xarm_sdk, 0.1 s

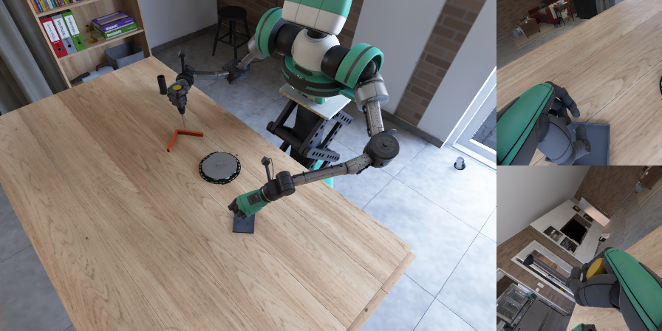R 554 -155 1095, 9 99 10, 99 -10 9, 0, tips 35 64 103, 20 37 68, 5 36 68, -9 32 63, -22 31 61. L 604 168 813, -1 -35 -94, -94 31 -11, 6, tips 18 -31 106, 18 -62 108, 6 -43 74, -10 -40 66, -22 -39 60. Base. Camera 1036 639 1774, -46 -47 -75, -72 69 1
right.set_servo_cartesian([554.1, -155.0, 1094.6, 40.4, -82.4, -135.7])
right.set_gripper_position(0)
right.move_thumb(35.2, 63.5, 102.8)
right.move_index(20.0, 37.3, 67.8)
right.move_middle(5.0, 36.3, 67.8)
right.move_ring(-9.1, 32.2, 62.8)
right.move_little(-21.8, 31.2, 60.6)
left.set_servo_cartesian([603.8, 167.9, 813.3, -173.5, -19.2, -110.5])
left.set_gripper_position(56)
left.move_thumb(17.6, -31.3, 106.3)
left.move_index(17.8, -62.3, 107.8)
left.move_middle(6.5, -43.1, 73.7)
left.move_ring(-9.8, -40.4, 66.3)
left.move_little(-21.6, -39.1, 59.8)
base.move(0.0, 0.0, 0.0)

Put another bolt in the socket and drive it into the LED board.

right.set_servo_cartesian([554.0, -154.9, 1094.9, 42.0, -82.6, -137.3])
right.move_thumb(34.4, 65.1, 102.0)
right.move_index(20.3, 44.7, 58.1)
right.move_middle(5.5, 44.4, 59.9)
right.move_ring(-10.3, 44.1, 55.5)
right.move_little(-20.8, 41.5, 47.6)
left.set_servo_cartesian([609.0, 183.5, 813.7, -175.0, -16.5, -119.1])
left.set_gripper_position(58)
left.move_thumb(17.9, -31.1, 106.7)
left.move_index(17.5, -62.0, 107.5)
left.move_middle(6.5, -43.1, 73.4)
left.move_ring(-9.8, -39.7, 65.5)
left.move_little(-21.5, -39.1, 59.8)
